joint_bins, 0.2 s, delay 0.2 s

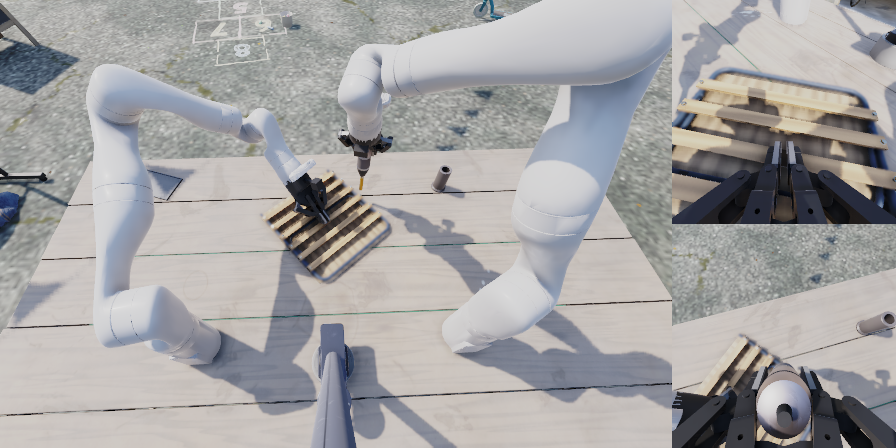R joints 29 21 -15 103 37 49 99, 497 -106 232, 42 -12 -90, -27 -96 0, 38. L joints -10 69 -48 87 1 56 106, 408 19 49, -53 -53 -66, -75 65 8, 6. Camera -92 -3 811, 52 -2 -85, -4 -100 0

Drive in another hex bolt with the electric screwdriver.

128 128 128 128 128 128 128 83 128 128 128 128 128 128 128 25
